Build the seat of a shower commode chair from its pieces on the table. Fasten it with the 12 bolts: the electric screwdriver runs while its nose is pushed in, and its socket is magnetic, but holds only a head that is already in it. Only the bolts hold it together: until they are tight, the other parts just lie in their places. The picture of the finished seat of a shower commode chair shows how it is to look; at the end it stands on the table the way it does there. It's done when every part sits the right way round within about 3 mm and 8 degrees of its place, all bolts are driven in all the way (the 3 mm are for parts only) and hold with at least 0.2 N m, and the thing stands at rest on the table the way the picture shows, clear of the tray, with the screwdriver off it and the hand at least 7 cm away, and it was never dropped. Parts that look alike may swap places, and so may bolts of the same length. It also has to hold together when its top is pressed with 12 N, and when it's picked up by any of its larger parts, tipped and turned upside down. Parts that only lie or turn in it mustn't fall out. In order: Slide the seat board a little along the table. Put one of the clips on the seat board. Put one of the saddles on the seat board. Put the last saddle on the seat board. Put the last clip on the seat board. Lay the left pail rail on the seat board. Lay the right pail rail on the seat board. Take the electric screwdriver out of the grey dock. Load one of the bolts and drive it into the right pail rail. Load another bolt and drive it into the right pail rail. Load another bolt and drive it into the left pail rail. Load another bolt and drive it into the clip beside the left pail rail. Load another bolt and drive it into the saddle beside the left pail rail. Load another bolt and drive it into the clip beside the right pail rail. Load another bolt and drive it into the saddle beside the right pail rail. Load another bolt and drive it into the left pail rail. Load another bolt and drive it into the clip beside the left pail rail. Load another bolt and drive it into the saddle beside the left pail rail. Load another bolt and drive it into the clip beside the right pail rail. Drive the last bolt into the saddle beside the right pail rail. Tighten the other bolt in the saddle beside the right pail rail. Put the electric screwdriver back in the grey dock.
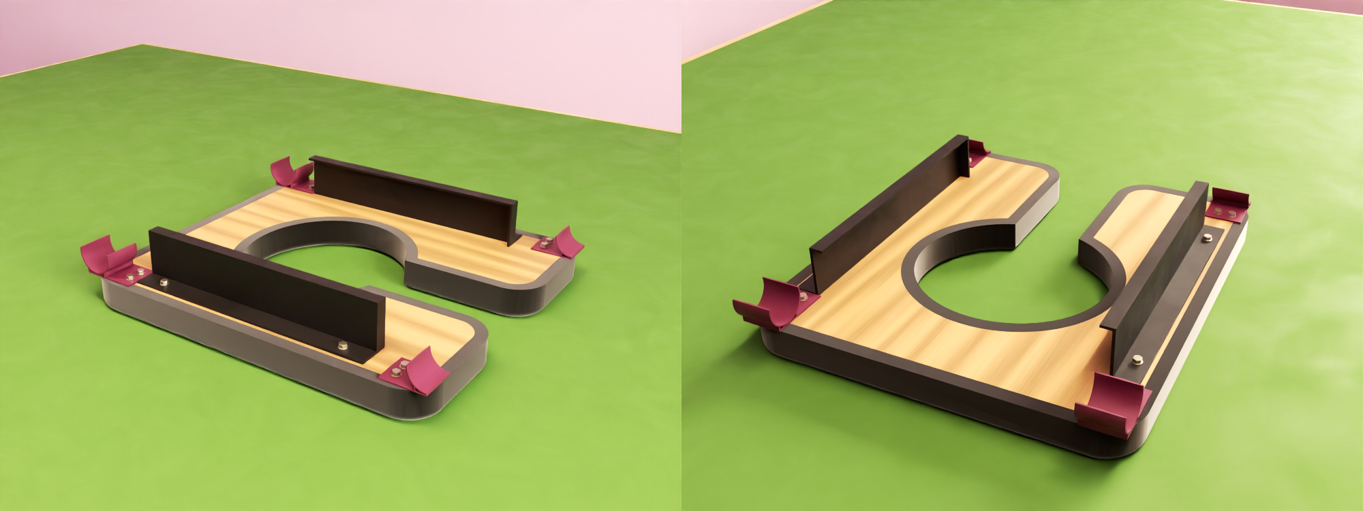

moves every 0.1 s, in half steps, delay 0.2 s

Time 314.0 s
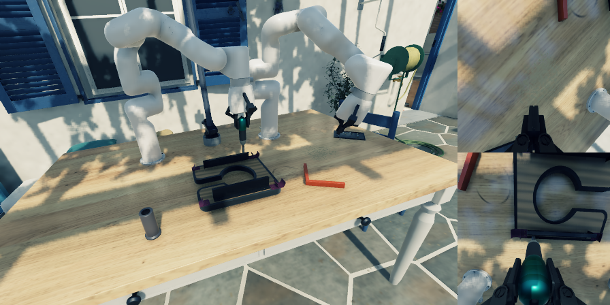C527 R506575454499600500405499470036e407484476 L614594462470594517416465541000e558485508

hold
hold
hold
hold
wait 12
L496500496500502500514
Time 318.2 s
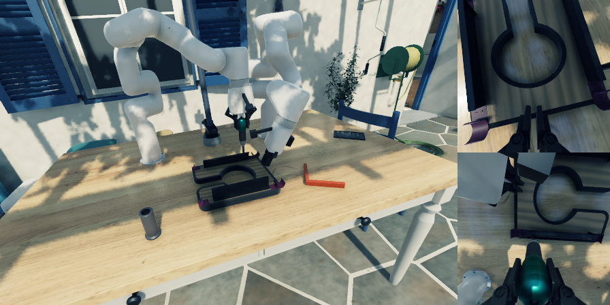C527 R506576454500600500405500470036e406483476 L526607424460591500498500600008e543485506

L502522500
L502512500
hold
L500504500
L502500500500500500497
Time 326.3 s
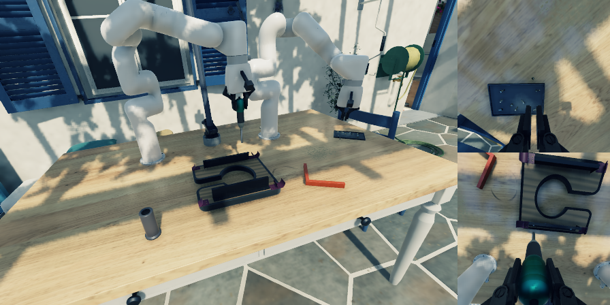C527 R505556456500600500406500466036e402482480 L645596512495600499407496536007e559482534

L549532548503484494500
L541526531501488494500
L528522521500492496500
L513512508
L504504502
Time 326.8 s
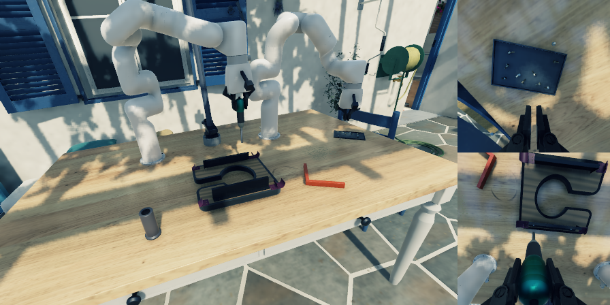C527 R505556456500600500406500466036e402482480 L656604524499600499403499524007e569486512

hold
hold
hold
hold
hold
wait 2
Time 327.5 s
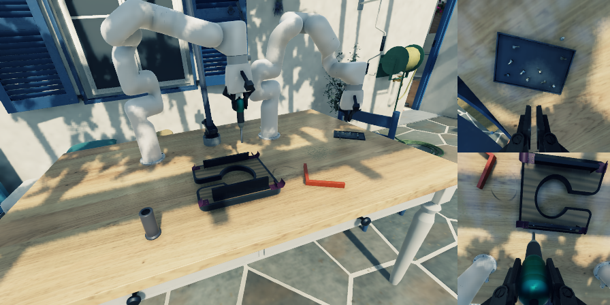C527 R505556456500600500406500466036e402482480 L657604524499600500403500524007e569486511

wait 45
L500500500500500500505
L495500493
L488502485500502500500
L477504471500506500500
L465506456500508500500
L452508438500512498500
L445512432500514498500
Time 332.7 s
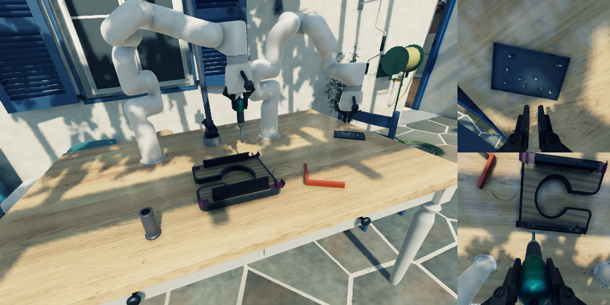C527 R505556456500600500406500466036e402482480 L651605516500600499404500528012e565485515

L443516429500514500500
L447516434500512500500
L458516447500510500500
L470516460500508500500
L481514476
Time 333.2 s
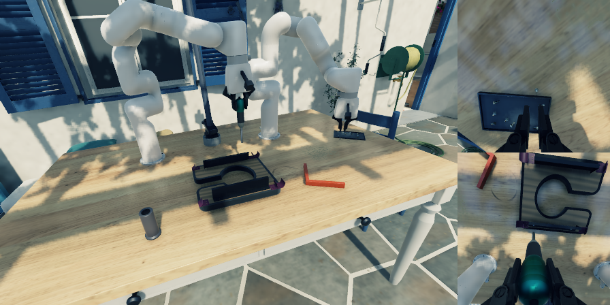C527 R505556456500600500406500466036e402482480 L638609500501600500407501538012e561482526

L491512491
L498508498
hold
hold
hold
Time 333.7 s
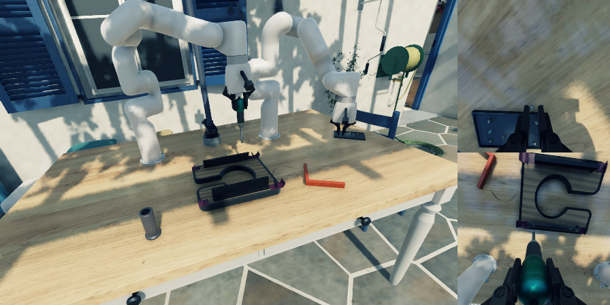C527 R505556456500600500406500466036e402482480 L636612497500600500408500540012e561483523

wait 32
L500502500
L500504500
L500506500
L500508500
L500510500
L500510500
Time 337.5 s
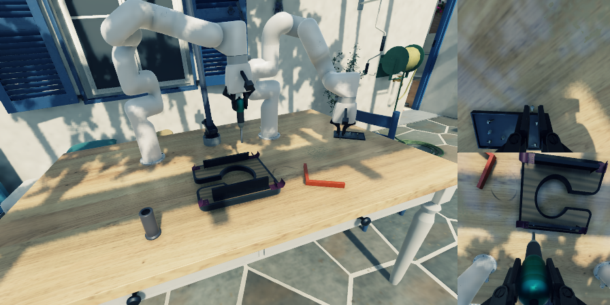C527 R505556456500600500406500466036e402482480 L636613497500600500408500540012e561483520

L502510500e502506468
L502512500
L500512500
L500510500
L502510500
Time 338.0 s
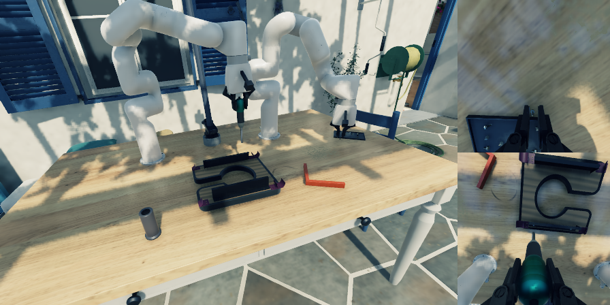C527 R505556456500600500406500466036e402482480 L636616497500600500408500540012e562484513

L502508500
L500508500
L500508500
hold
hold
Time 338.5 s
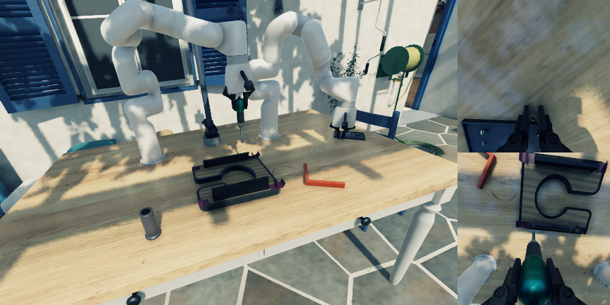C527 R505556456500600500406500466036e402482480 L636618497500600500408500540012e563485509

L500500500
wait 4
L500500500500500500488
hold
hold
hold
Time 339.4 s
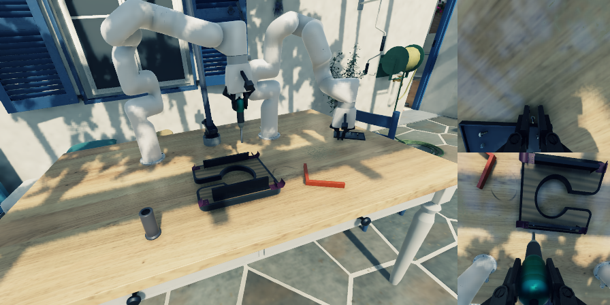C527 R505556456500600500406500466036e402482480 L636618497500600500408500540004e563485509

hold
hold
hold
hold
hold
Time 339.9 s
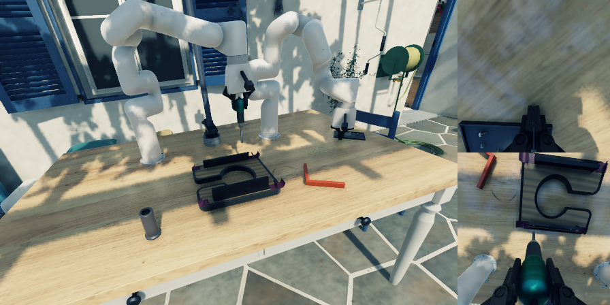C527 R505556456500600500406500466036e402482480 L636618497500600500408500540001e563485509

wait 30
L500494500
L500488500
L504482500494496499500
L506480503488492499500
L513480508478484496500
